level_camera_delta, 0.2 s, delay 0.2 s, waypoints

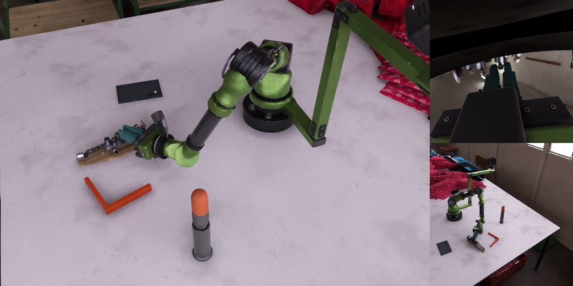R -261 796 853, -84 14 52, -53 0 -85, 11. Camera 858, -1 70 71, 100 1 0

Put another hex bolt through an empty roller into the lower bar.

R499502500500500500497
